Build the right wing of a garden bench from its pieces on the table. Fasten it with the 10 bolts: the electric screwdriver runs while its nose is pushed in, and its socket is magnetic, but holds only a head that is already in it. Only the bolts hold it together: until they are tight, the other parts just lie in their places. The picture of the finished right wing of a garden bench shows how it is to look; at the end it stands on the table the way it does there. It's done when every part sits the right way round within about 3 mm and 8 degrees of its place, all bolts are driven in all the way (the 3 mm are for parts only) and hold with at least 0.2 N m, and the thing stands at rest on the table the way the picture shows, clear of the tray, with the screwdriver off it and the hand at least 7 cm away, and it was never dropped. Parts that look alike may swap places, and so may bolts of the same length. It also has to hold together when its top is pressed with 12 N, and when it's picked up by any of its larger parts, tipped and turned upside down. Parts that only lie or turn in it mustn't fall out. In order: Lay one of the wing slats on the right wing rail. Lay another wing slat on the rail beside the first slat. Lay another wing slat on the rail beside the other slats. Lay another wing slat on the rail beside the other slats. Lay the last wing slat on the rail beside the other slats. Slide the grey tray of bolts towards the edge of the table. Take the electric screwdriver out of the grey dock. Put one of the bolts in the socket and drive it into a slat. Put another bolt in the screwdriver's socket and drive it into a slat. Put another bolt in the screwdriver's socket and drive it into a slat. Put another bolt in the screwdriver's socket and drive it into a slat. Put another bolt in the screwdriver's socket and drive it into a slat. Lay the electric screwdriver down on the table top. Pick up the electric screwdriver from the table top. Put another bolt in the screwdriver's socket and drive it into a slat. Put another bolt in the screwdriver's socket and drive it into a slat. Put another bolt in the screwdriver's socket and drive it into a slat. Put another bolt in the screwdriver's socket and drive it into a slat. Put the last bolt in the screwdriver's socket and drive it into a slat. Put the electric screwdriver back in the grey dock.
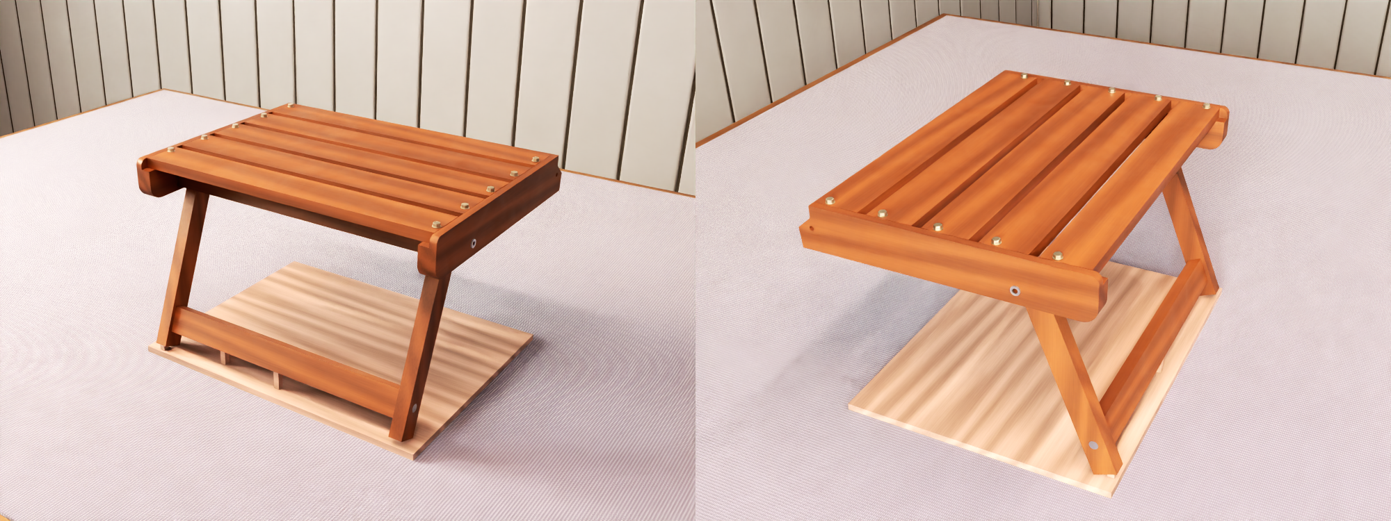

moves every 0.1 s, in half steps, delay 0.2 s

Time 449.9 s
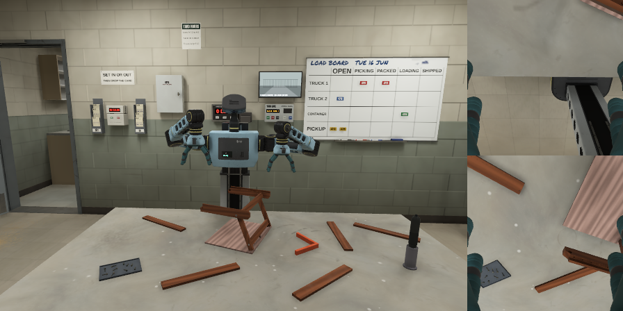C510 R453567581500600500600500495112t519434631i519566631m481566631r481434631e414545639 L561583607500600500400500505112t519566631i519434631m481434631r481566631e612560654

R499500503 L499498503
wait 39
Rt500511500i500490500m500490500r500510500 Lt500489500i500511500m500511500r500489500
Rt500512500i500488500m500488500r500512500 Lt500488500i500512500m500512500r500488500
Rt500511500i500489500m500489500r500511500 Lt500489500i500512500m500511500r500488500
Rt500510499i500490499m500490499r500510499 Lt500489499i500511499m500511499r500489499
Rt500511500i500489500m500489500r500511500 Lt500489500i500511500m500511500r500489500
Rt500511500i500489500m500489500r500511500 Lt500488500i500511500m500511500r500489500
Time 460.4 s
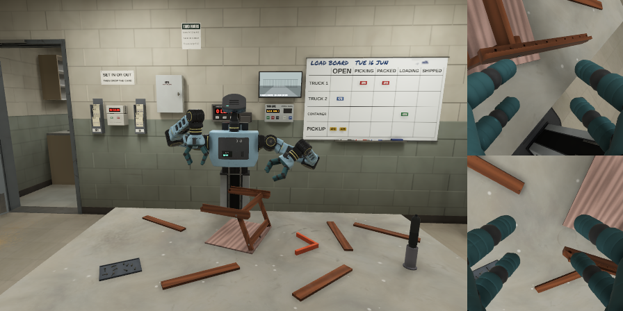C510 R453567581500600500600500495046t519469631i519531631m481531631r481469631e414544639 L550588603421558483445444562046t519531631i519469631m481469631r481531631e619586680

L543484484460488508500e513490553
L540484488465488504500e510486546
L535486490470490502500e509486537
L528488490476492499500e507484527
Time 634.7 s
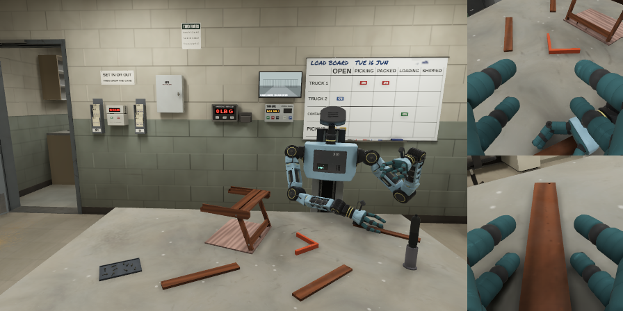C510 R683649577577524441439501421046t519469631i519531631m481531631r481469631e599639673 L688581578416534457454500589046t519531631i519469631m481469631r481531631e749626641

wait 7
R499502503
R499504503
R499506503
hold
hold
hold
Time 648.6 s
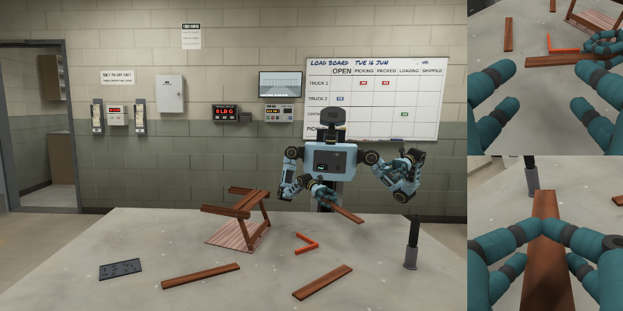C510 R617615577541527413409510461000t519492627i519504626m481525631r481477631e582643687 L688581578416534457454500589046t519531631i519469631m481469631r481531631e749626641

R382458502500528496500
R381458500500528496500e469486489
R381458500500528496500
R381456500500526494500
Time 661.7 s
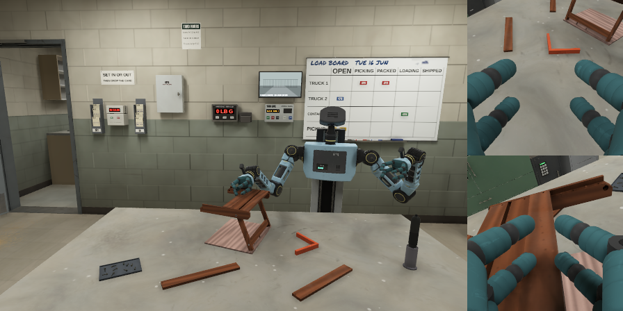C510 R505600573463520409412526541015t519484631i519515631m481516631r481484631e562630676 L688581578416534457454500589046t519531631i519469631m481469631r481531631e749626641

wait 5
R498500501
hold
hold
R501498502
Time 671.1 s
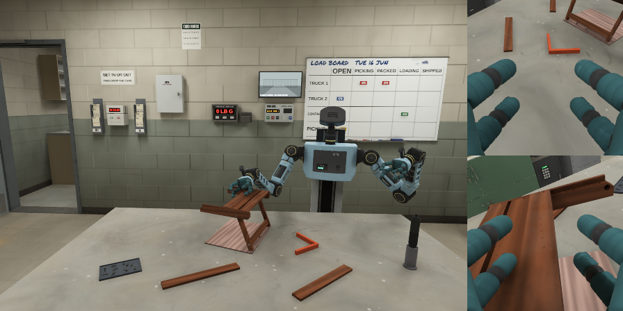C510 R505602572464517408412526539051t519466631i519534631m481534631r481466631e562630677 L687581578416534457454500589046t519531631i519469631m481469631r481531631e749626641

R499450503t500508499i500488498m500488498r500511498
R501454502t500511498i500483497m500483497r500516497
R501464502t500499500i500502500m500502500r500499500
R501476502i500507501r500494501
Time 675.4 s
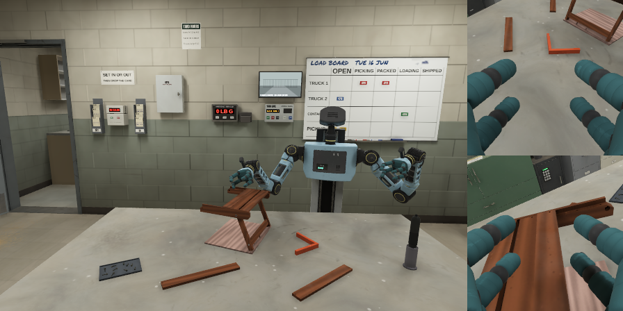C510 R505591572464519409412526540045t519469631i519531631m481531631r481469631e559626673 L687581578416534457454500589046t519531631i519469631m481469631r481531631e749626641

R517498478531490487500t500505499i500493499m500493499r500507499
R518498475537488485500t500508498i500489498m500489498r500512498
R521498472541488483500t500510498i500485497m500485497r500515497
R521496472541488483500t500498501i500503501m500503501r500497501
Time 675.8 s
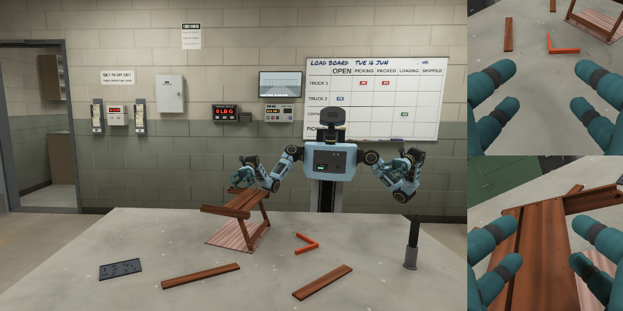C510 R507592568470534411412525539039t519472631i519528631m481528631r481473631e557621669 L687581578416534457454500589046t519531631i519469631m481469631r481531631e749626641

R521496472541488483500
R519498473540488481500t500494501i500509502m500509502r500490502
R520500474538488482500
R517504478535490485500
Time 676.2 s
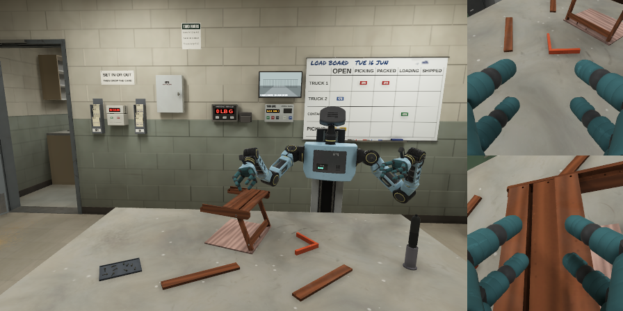C510 R511592562482559422411525539038t519472631i519526631m481526631r481474631e554604659 L687581578416534457454500589046t519531631i519469631m481469631r481531631e749626641

R515510483526492489500
R511518489518494492500
R507522495
R504524500
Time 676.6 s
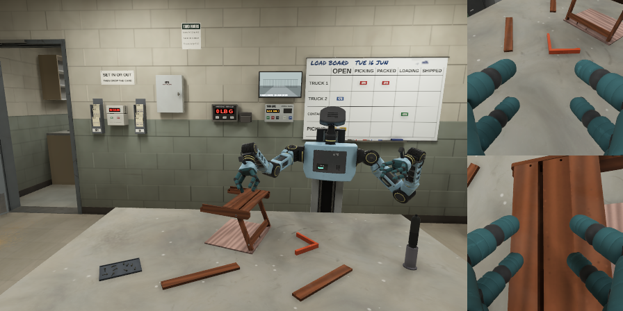C510 R514594559491573432411525538040t519472631i519528631m481528631r481472631e555591653 L688581578416534457454500589046t519531631i519469631m481469631r481531631e749626641

R501520502502500499500
R501514502
hold
hold
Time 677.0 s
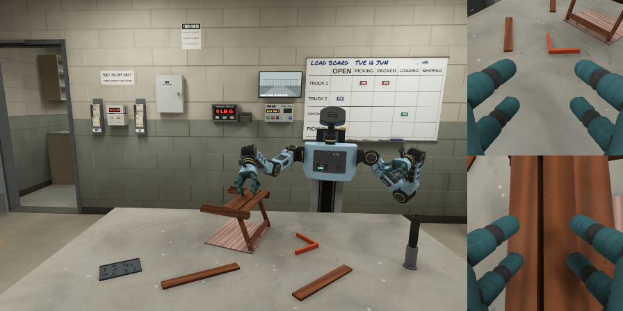C510 R514598558492575434411525538040t519472631i519528631m481528631r481472631e555591653 L687581578416534457454500589046t519531631i519469631m481469631r481531631e749626641

hold
hold
R500500504
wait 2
R501498502
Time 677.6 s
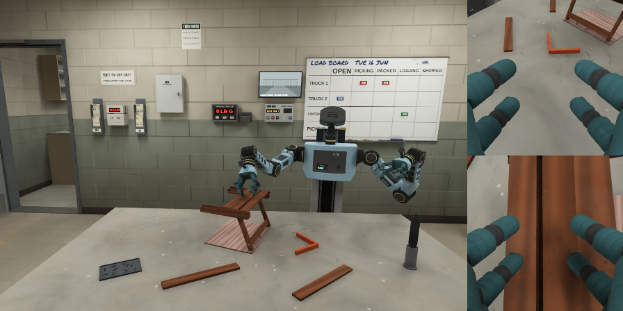C510 R514598558492575434411525538040t519472631i519528631m481528631r481472631e555592653 L688581578416534457454500589046t519531631i519469631m481469631r481531631e749626641

R501498502
R501500502
R501502502499500503500
R501504502
R501506502
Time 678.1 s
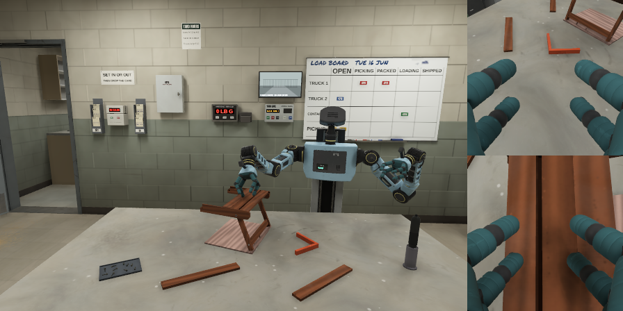C510 R514599558492575434411525538040t519472631i519528631m481528631r481472631e555592653 L688581578416534457454500589046t519531631i519469631m481469631r481531631e749626641

R502504504498502501500
hold
hold
hold
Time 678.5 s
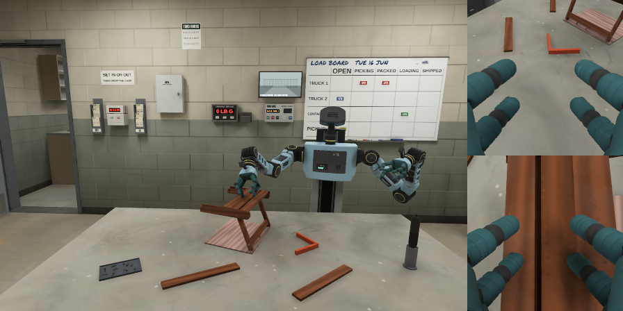C510 R514599558491574433411524539040t519472631i519528631m481528631r481472631e555594653 L688581578416534457454500589046t519531631i519469631m481469631r481531631e749626641

hold
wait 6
R498502501
hold
R497500503
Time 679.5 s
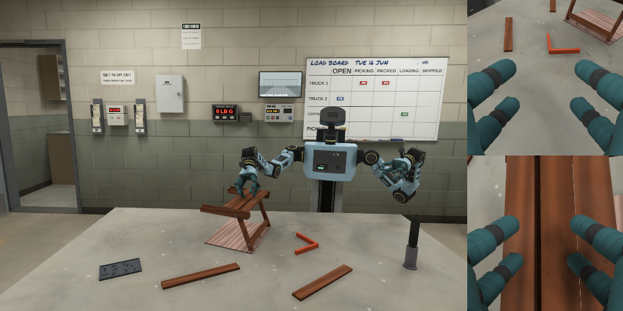C510 R514599558491574434411524539040t519472631i519528631m481528631r481472631e555594653 L688581578416534457454500589046t519531631i519469631m481469631r481531631e749626641

hold
hold
R499500503
R497500503
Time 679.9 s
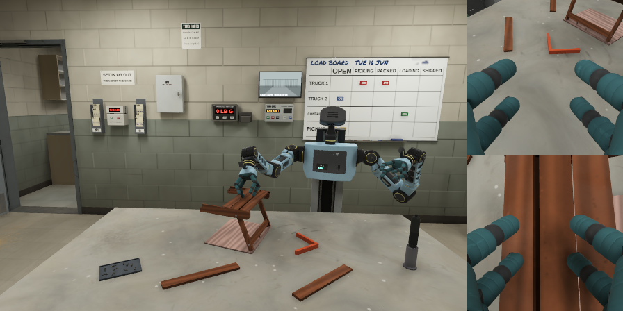C510 R514600559491574434411524539040t519472631i519528631m481528631r481472631e555594653 L688581578416534457454500589046t519531631i519469631m481469631r481531631e749626641

hold
R497500503
R497500503
R497500503
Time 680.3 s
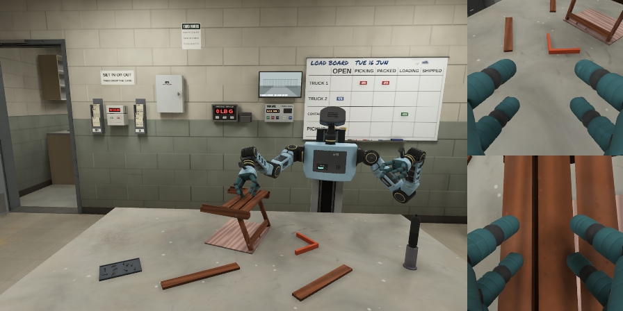C510 R513600559491574434411524539040t519472631i519528631m481527631r481472631e555594653 L688581578416534457454500589046t519531631i519469631m481469631r481531631e749626641

R497500503m500502501
R497502503
R497502503m500503501
R497502503
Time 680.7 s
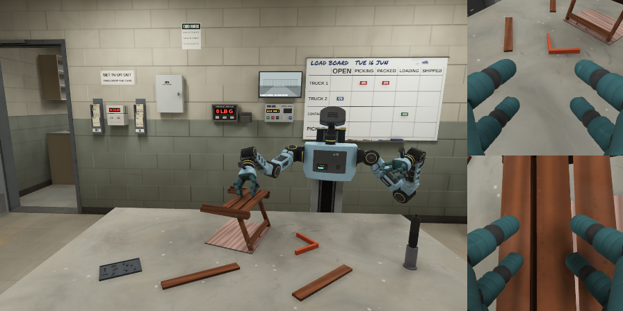C510 R513600559491574434411524539040t519472631i519528631m481526631r481472631e555593654 L688581578416534457454500589046t519531631i519469631m481469631r481531631e749626641

R497500503m500504500
R497500503
Rm500505500
hold
Rm500504501
Rm500504501
hold
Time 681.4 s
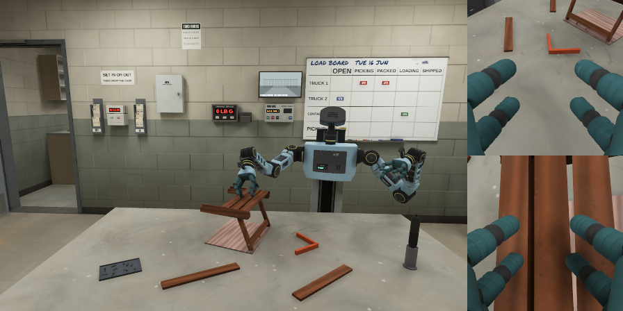C510 R512600559491574434411524539040t519472631i519528631m481527631r481472631e555593654 L688581578416534457454500589046t519531631i519469631m481469631r481531631e749626641

R499502503e516500487
hold
Rm500505501
hold
hold
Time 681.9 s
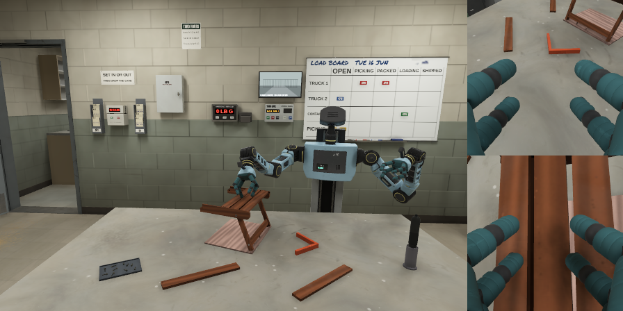C510 R512600559491574434411524539040t519472631i519528631m481526631r481472631e556593652 L688581578416534457454500589046t519531631i519469631m481469631r481531631e749626641

Rm500506501
R499500503m500505501
hold
R501496502m500505501
R503492501
R503482501m500505501
R502474504i500501500m500505501
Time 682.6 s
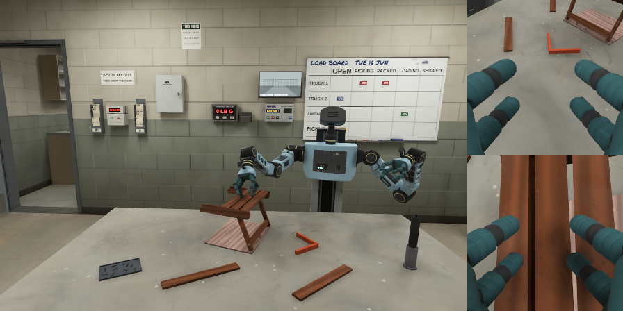C510 R513599559491574434411524539040t519472631i519528631m481528631r481472631e557593652 L688581578416534457454500589046t519531631i519469631m481469631r481531631e749626641

R500468506495500504500m500501500
R498468512490500508500t500498500i500502500m500499499r500498500
R496474517484500513500m500498499
R492482523477502518500
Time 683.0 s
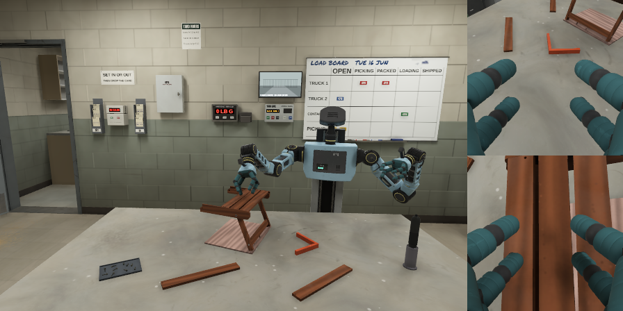C510 R513595559489573432411523539041t519472631i519528631m481531632r481472631e557593652 L688581578416534457454500589046t519531631i519469631m481469631r481531631e749626641

R490490528472502522500t500499500i500502500r500498500
R489494531470504526500t500499500m500501500
R488496533468504528500
R488498533467504531500
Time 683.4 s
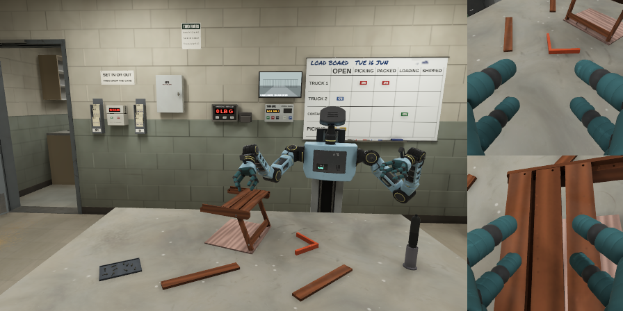C510 R511592563480560423409518537044t519470631i519530631m481530631r481470631e557605657 L688581578416534457454500589046t519531631i519469631m481469631r481531631e749626641

R488498533467504531500
R488498533469506530500
R490498532470506528500
R490500528473506524500
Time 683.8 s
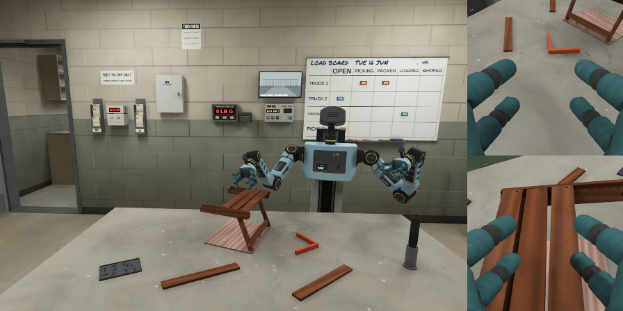C510 R509592568470543415407509537045t519470631i519531631m481531631r481469631e558616663 L688581578416534457455500589046t519531631i519469631m481469631r481531631e749626641

R492500523478506520500
R494500516485504515500
R496500510491502510500
hold
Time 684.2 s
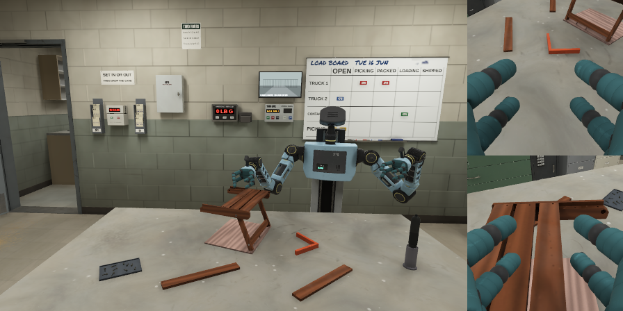C510 R507591573462524411408502539045t519470631i519531631m481531631r481469631e561626671 L688581578416534457454500589046t519531631i519469631m481469631r481531631e749626641

hold
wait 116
R502498504
R502498506501498502500
R504498509500496504500m500499500r500501500
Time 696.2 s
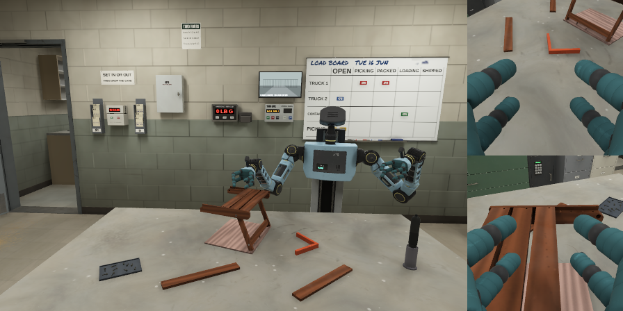C510 R507591573461522410408500540045t519470631i519531631m481531631r481469631e561627672 L688581578416534457454500589046t519531631i519469631m481469631r481531631e749626641

R506498515500490511500t500503500i500494499m500494499r500506499
R509496522502484516500t500507499i500488498m500488498r500512498
R512496530506478524500t500514497i500480495m500480495r500521494
R515494535505474528500t500516496i500478493m500478493r500522493
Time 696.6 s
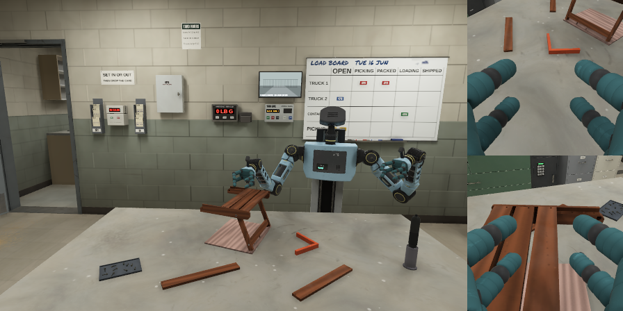C510 R508591575465520409406495535038t519472631i519527630m481527630r481474631e560628675 L688581578416534457454500589046t519531631i519469631m481469631r481531631e749626641

R516494539504470531500t500498502i500504502m500504502r500495502
R519494540505470533500t500494503i500510504m500510504r500489504
R519492540505470533500t500492503
R519492540503470533500
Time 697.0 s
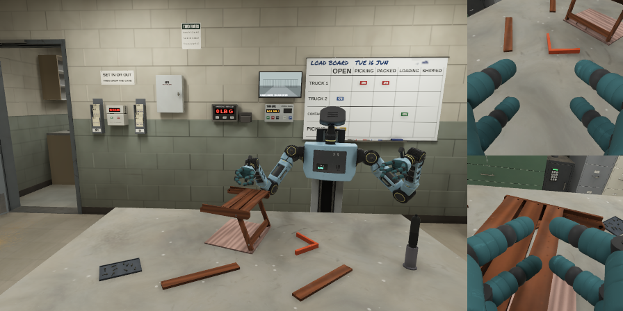C510 R511590581476518405405478520023t519478631i519518629m481518629r481482629e555629684 L687581578416534457454500589046t519531631i519469631m481469631r481531631e749626641

R519492540501468534500
R521494539499468535500m500501500
R518494538498470536500
R518494538497470534500
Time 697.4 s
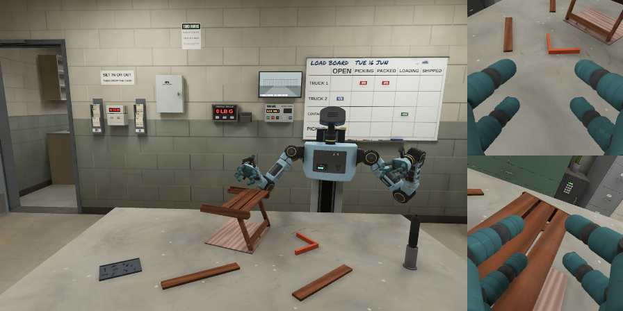C510 R515589587490516402409459503032t519476631i519524631m481524631r481476631e550628693 L687581578416534457454500589046t519531631i519469631m481469631r481531631e749626641

R518494538495470535500
R519494540495470535500
R519494540495472535500
R519494540493472535500
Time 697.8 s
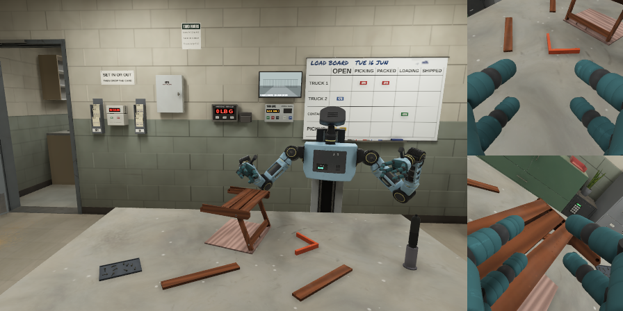C510 R518588594504513401420441489032t519476631i519524631m481524631r481476631e549627700 L687581578416534457454500589046t519531631i519469631m481469631r481531631e749626641

R519494540490472534500
R517494541489472535500
R516492539486472534500
R518494538486472534500
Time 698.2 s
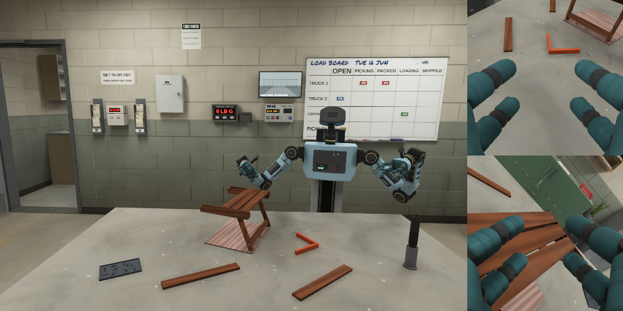C510 R521587600517510402437425481032t519476631i519524631m481524631r481476631e548628703 L687581578416534457454500589046t519531631i519469631m481469631r481531631e749626641

R518494538486472534500
R518494538486472534500
R518494538483472533500
R520492537481474532500
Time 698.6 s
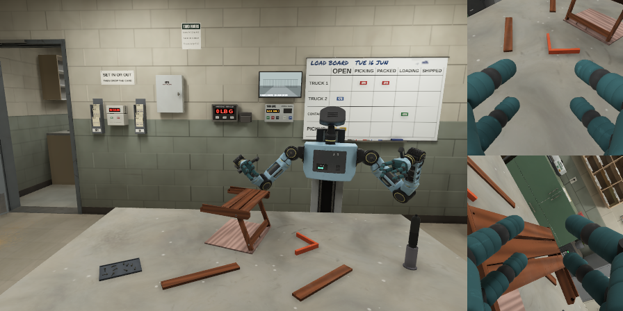C510 R524586607531507405456412480032t519476631i519524631m481524631r481476631e549628704 L687581578416534457454500589046t519531631i519469631m481469631r481531631e749626641

R520492537479474533500
R520494537478476531500
R518494538478474531500
R518494538477476529500
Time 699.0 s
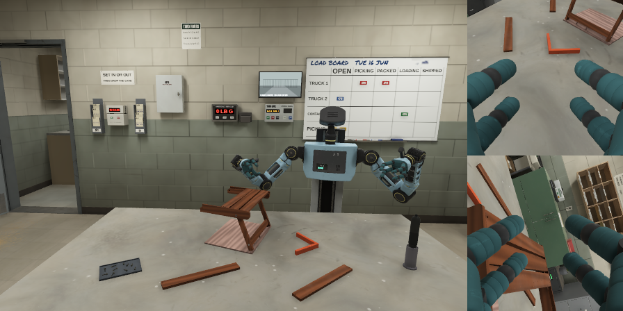C510 R527585612542503409474405484032t519476631i519524631m481524631r481476631e549628704 L687581578416534457454500589046t519531631i519469631m481469631r481531631e749626641

R518494534479476528500
R516496528481480523500
R511496521486484519500
R509498516490490513500
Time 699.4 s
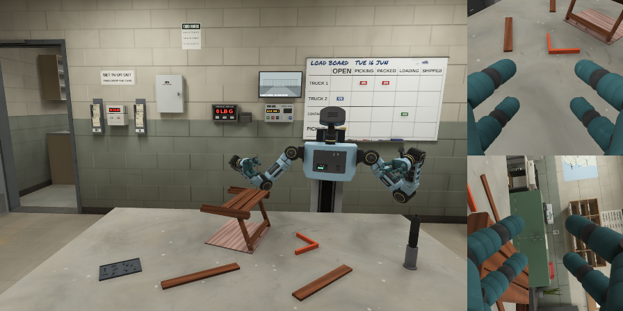C510 R531585619555500416494400496032t519476631i519524631m481524631r481476631e550629703 L687581578416534457454500589046t519531631i519469631m481469631r481531631e749626641

hold
hold
hold
hold
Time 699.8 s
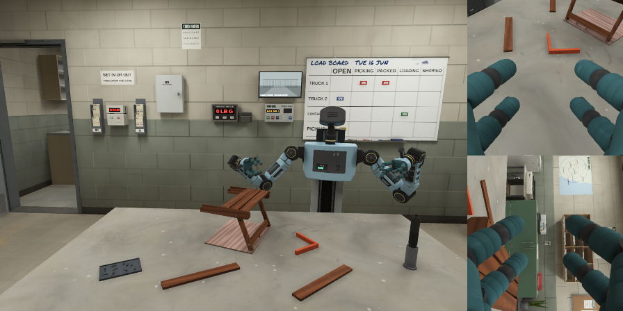C510 R532585621559500419499400500032t519476631i519524631m481524631r481476631e550629703 L687581578416534457454500589046t519531631i519469631m481469631r481531631e749626641

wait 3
B500497502
B500490507
B500480514
B500471521
B501463526
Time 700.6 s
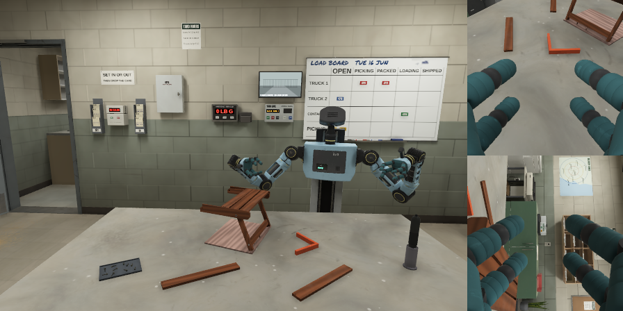C510 R531584620560500420500400500032t519476631i519524631m481524631r481476631e545629702 L687581579417534456453499588046t519531631i519469631m481469631r481531631e747626644

B501455532
B502448537
B502443541
B502439544
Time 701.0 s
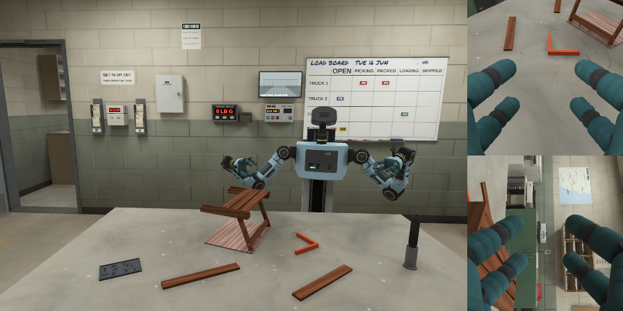C510 R522584614566500425500400500032t519476631i519524631m481524631r481476631e528629696 L681581587421534449446500584046t519531631i519469631m481469631r481531631e734626658

B503435546
B503433547
R498500501 B503432548
B503432548
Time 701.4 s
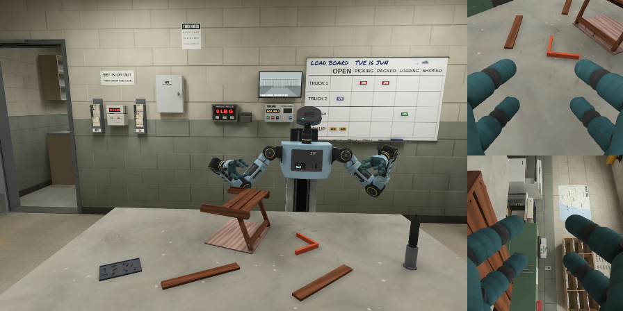C510 R509584603576500435500400500032t519476631i519524631m481524631r481476631e503629685 L670581598429534439435500576046t519531631i519469631m481469631r481531631e712626676

B503434547
B502438544
B502443541
B502448537
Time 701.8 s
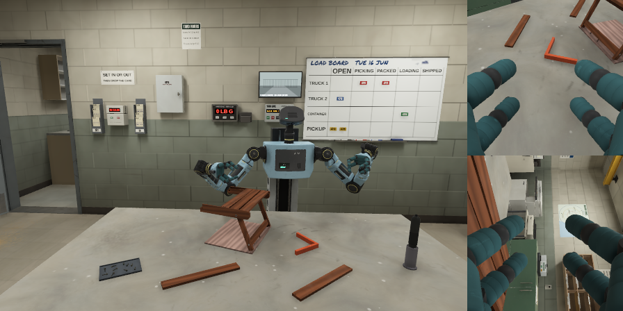C510 R496585590585500447499400500032t519476631i519524631m481524631r481476631e480628670 L656581608438534429425500566046t519531631i519469631m481469631r481531631e688626691

B501455533
B500462527
B500470521
B500479515
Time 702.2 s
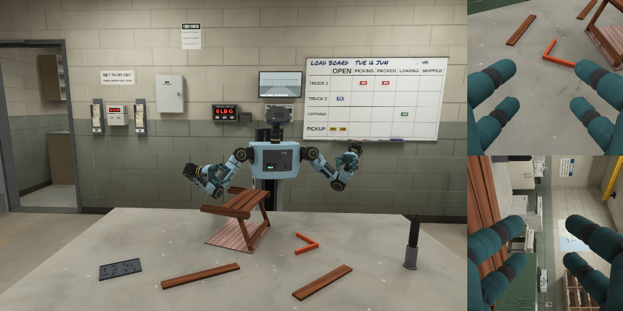C510 R488585578590500456499400500032t519476631i519524631m481524631r481476631e464629658 L646581614446534423418500557046t519531631i519469631m481469631r481531631e669626699

B500489508
hold
hold
hold
